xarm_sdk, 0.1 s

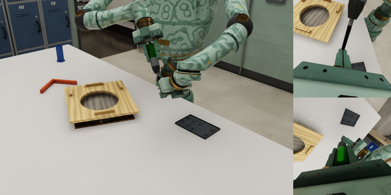R 404 56 1000, 46 45 -77, -24 89 38, 30. L 480 131 888, -43 -55 -72, -75 66 -6, 2. Base. Camera 1433 482 1402, -81 -36 -46, -40 91 0
right.set_servo_cartesian([404.3, 55.9, 999.6, 154.0, 31.1, -178.8])
right.set_gripper_position(233)
left.set_servo_cartesian([479.8, 131.0, 888.4, -175.6, -44.1, -134.1])
left.set_gripper_position(13)
base.move(0.0, 0.0, 0.0)

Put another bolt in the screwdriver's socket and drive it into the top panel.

right.set_servo_cartesian([404.2, 55.9, 1000.3, 153.8, 31.2, -179.0])
right.set_gripper_position(120)
left.set_servo_cartesian([479.3, 130.6, 887.9, -175.6, -44.1, -134.1])
left.set_gripper_position(121)
